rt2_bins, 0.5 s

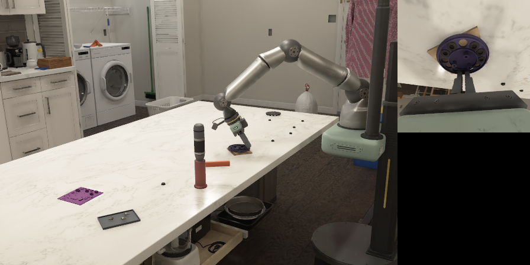R 395 382 30, -43 -25 -87, 50 -87 0, 6. Base. Camera -461 1952 604, 56 -78 -28, -82 -57 -3

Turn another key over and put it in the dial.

0 127 114 150 136 115 105 237 128 128 128
